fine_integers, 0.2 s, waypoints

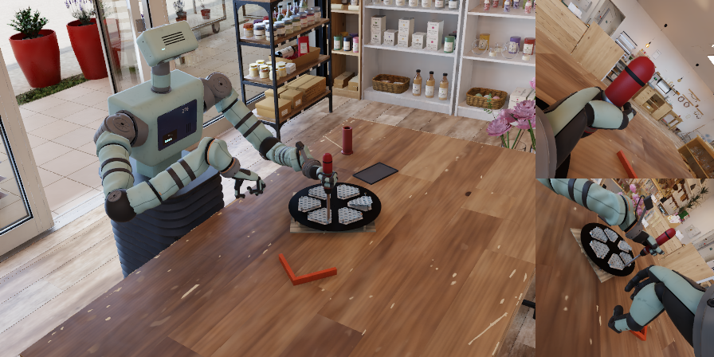R 503 -100 169, 0 0 -100, 64 77 0, 18, tips 14 18 91, 14 60 92, 5 36 62. L 683 34 192, 42 -91 -3, -90 -42 8, 0, tips 30 -53 86, 17 -30 59, 4 -29 58. Base. Camera 1436 -1172 1007, -55 68 -48, 80 59 -7
50300,-9957,16926,-10725,-29498,-5,1791,1385,1789,9069,1413,6033,9175,542,3647,6244,68262,3353,19183,15683,-9101,14502,0,2955,-5303,8649,1656,-2984,5908,438,-2938,5776,0,0,0

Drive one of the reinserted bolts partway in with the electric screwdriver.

50236,-9948,16996,-10724,-29501,3,1817,1349,1762,9052,1415,6038,9171,540,3659,6156,68398,3423,19100,15668,-9155,14391,0,2876,-5510,8538,1756,-3972,4692,461,-3958,4607,52,-66,1
